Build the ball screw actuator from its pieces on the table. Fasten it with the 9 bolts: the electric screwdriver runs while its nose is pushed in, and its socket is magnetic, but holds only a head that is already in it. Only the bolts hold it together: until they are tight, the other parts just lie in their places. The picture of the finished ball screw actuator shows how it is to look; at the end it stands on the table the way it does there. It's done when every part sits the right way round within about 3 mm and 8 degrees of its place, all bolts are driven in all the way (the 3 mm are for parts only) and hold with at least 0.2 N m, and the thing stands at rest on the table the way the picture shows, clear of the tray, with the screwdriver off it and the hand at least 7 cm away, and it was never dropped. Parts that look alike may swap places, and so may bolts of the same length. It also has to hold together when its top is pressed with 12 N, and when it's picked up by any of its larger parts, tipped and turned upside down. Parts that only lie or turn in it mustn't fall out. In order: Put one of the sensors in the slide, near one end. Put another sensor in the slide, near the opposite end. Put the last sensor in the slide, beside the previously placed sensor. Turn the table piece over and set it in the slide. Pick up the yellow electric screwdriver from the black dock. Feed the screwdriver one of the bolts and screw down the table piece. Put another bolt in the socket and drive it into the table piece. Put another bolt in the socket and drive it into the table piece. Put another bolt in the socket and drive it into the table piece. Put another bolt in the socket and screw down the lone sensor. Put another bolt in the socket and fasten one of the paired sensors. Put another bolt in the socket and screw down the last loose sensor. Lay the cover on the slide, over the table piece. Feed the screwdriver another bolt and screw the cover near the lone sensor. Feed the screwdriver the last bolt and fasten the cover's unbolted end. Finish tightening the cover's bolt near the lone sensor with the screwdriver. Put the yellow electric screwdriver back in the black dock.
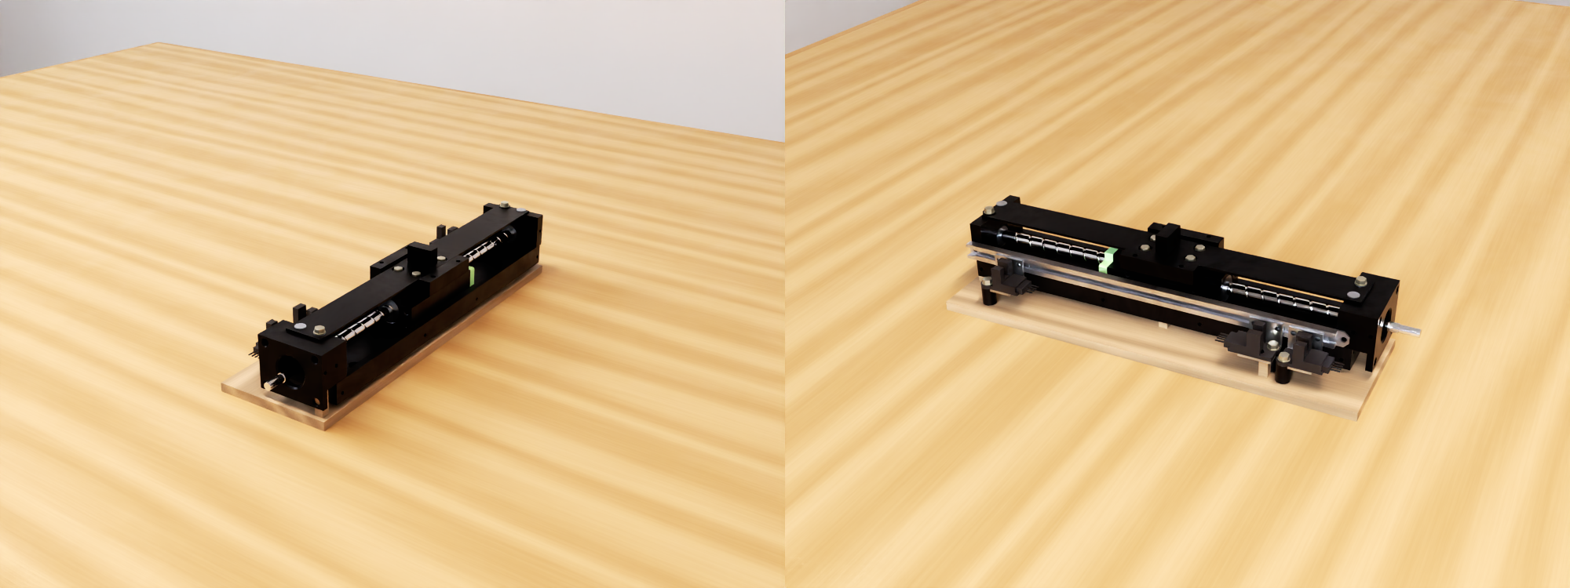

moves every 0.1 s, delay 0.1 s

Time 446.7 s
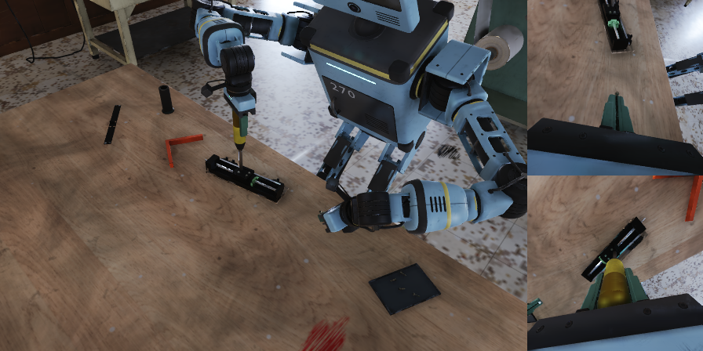C543 R482666481500600500455500589035e454612553 L535695426457571556579499562002e635648404

L456497523519477521500
L460498519515479520500
L468499515511483517500
L479499509507488512500
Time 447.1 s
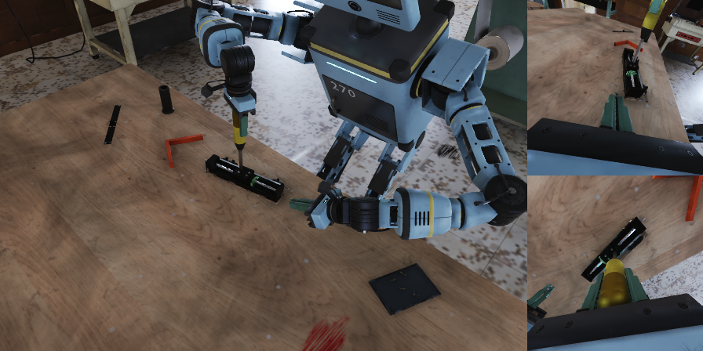C543 R482666480500600500455500589035e454611552 L516694436424539551555499583002e635659407

R500504499 L489500504503494507500
L496501501
hold
R499503500
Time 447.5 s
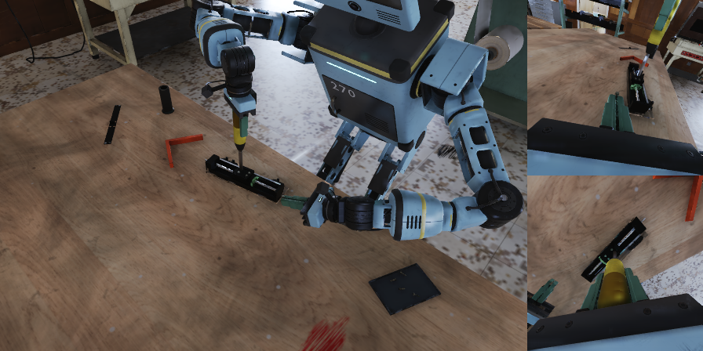C543 R482666480500600501455499589035e454611552 L512693438417530547549499587002e634666409

hold
hold
hold
hold
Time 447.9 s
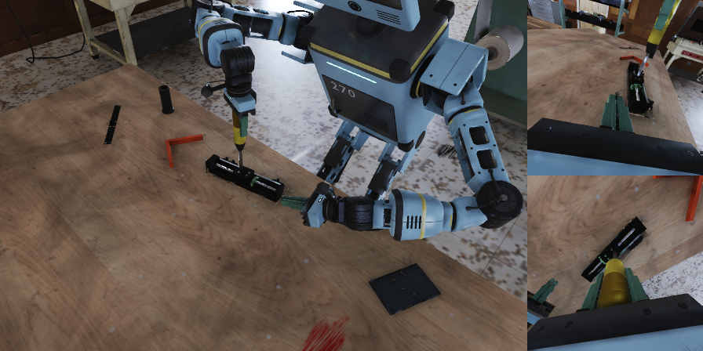C543 R482666481500600500455500589035e454612552 L512693438417530547549500587002e634666409

hold
hold
hold
hold
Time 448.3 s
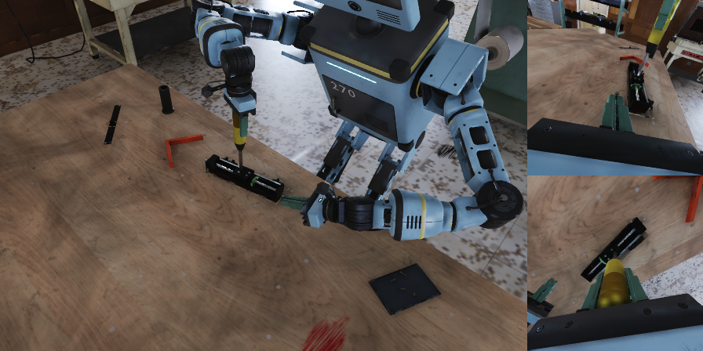C543 R482666481500600500455500589035e454612552 L512693438417530547549500587002e634666409

hold
hold
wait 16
R500502500
R500499499
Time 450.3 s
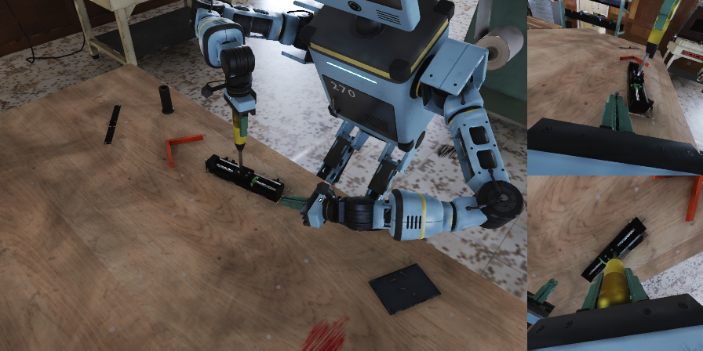C543 R482666481500600500455500589035e454612552 L512693438417530547549500587002e634666409

R500494499
R500489499
R503480495
R509473487499499500500
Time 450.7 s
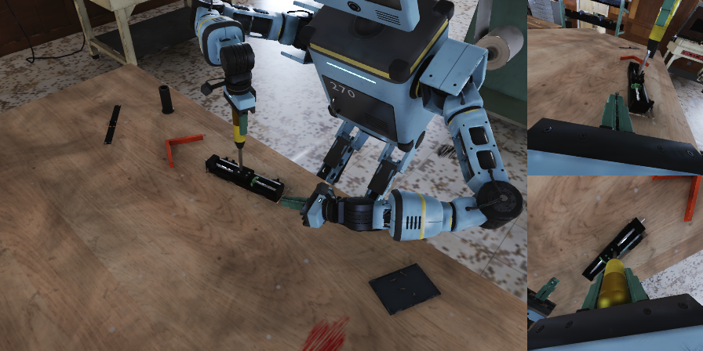C543 R482663480500600500456500590035e454611552 L512694438417530547549500587002e634666409

R518476477499497500500
R526483469500496500500
R531488464500496500500
R533490462500496500500
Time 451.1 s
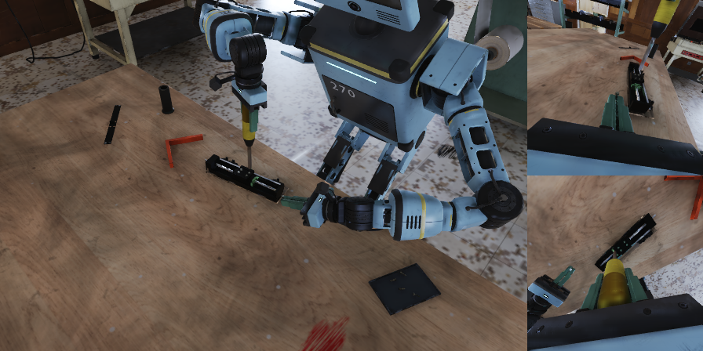C543 R491655469500600500451500587035e459606542 L512694438417530547549500587002e634666409

R533490460500495500500e528492458
R532491459499495500500
R530492460499496500500
R527492463499496500500
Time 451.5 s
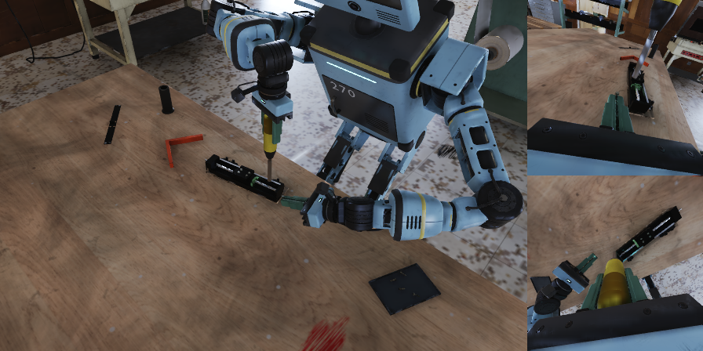C543 R505651451500600500446500584035e471603523 L512694438417530547549500587002e634666409

R522494471499497500500
R516496481499498500500
R509497490
hold
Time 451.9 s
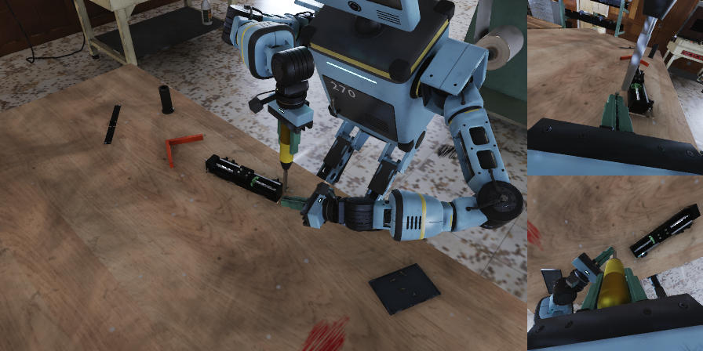C543 R514649440500600499442501582035e483603511 L512694438417530547549500587002e634666409

hold
R500499500
hold
R500499500
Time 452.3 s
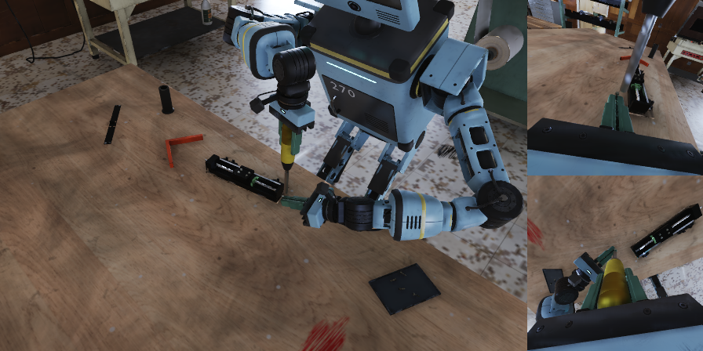C543 R514649440500600499442501582035e484603511 L512693438417530547549500587002e634666409

hold
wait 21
R499500500
R497502499
R495503498
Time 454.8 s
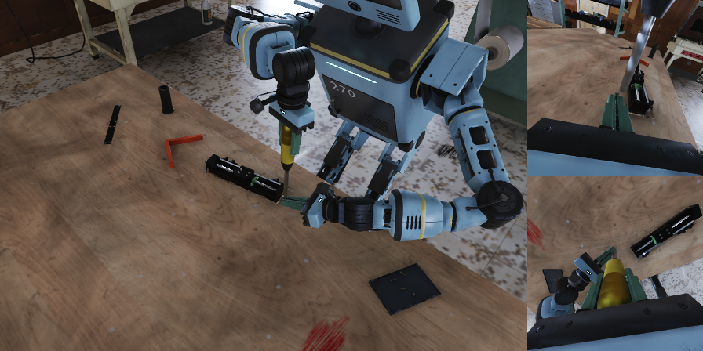C543 R514649440500600499442501582035e484603511 L512694438417530547549500587002e634666409

R496503498
R498503499 L500499500
R499502500
R500501500
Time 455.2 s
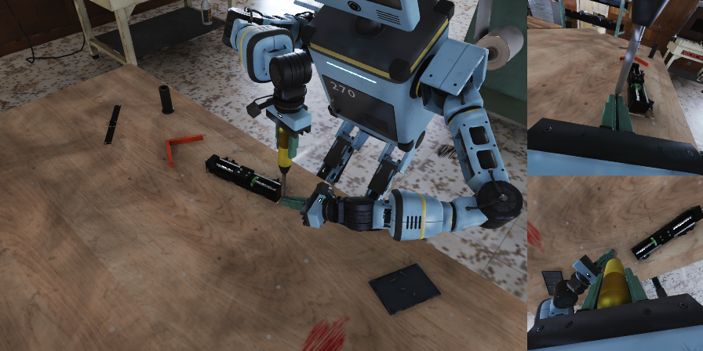C543 R512651439501600499442501582035e484604510 L512693438417530547549500587002e634665409

R500500500
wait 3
R501498500
R501498501
hold
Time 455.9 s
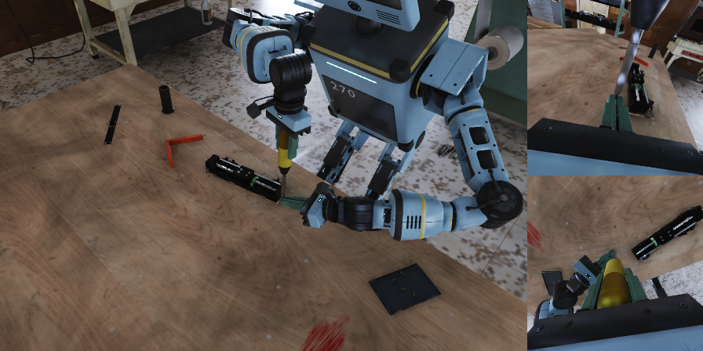C543 R512651439500600499442501582035e484605510 L512693438417530547549500587002e634665409

hold
R499500500
R499500500501502500500
R500500499500507500500
R502500499500512500500
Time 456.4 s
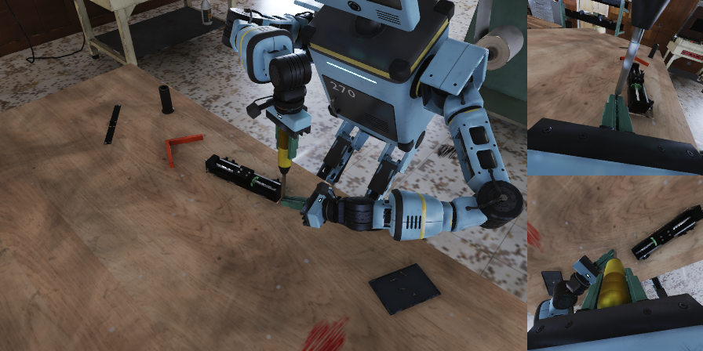C543 R512651439501600500443501582035e484605510 L512693438417530547549500587002e634665409

R501499500500513500500
R501499500500512500500
R501499501500511500500
R501499501500508500500
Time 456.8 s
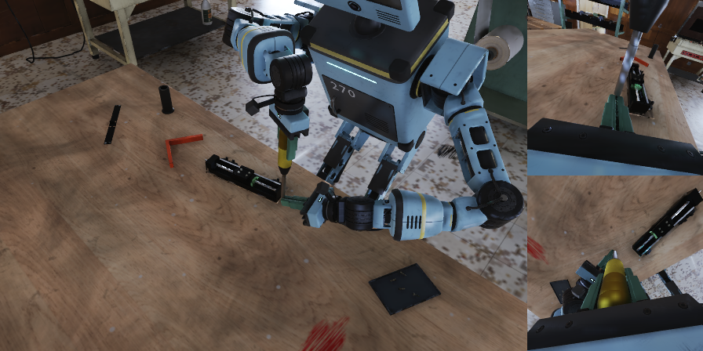C543 R513652439500600499459501591035e484604510 L512693438417530547549500587002e634665409

R500498501500500500500
R500498500501493499500 L500500500500499500500
R500499500501491499500
R500499500500493500500
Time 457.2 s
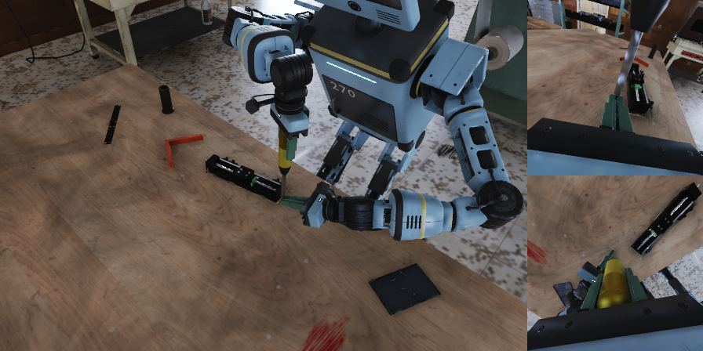C543 R513652439500600499461501592035e484604510 L512693438417530546548500588002e634665409

R500499501500496500500
hold
hold
hold
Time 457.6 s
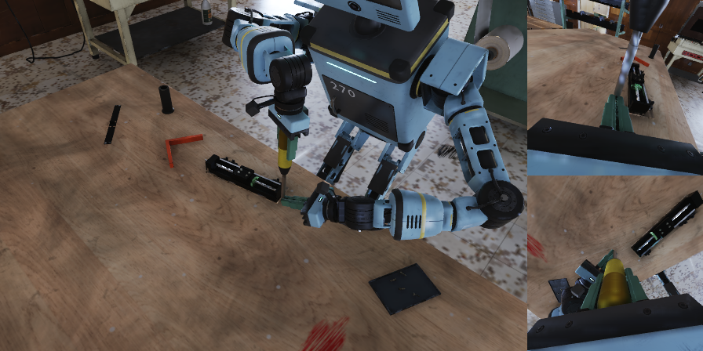C543 R512652439500600499455501589035e484604510 L512693438416530546548500588002e634665409

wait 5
R501499500501500500500
hold
hold
R500499501
hold
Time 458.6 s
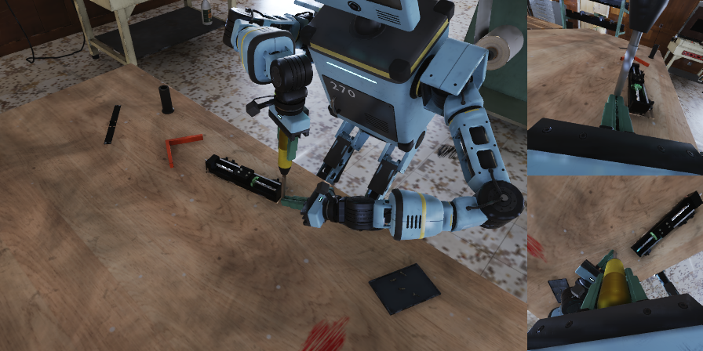C543 R513652439500600500455500589035e484604510 L512693438416530546548500588002e634665409

hold
hold
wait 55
L500501500500500500514
L500501500500500500509
